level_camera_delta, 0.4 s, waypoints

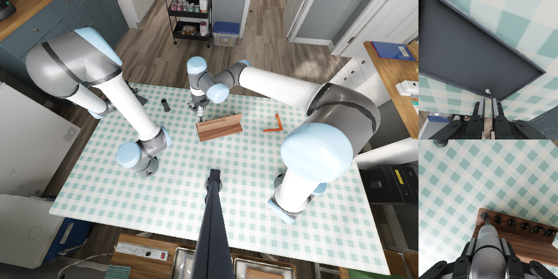R -52 648 494, -1 100 2, 87 0 50, 35. L -570 797 755, -6 86 50, -99 0 -12, 10. Camera 842, 0 91 42, 100 0 0

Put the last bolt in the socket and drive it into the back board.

R496504500500500500491 L500506500500500499500
